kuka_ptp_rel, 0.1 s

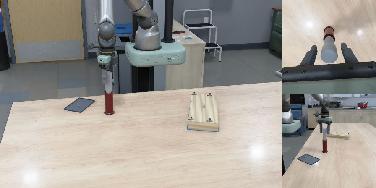R joints 61 40 37 106 -33 46 115, 465 -274 175, -1 -1 -100, -86 51 0, 60. Torso joints 563. Base. Camera 2040 -420 771, -90 17 -39, 19 98 0

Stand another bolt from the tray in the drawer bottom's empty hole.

PTP_REL {A1 1.92, A2 -1.45, A3 2.33, A4 -0.87, A5 1.56, A6 2.57, A7 -1.91}
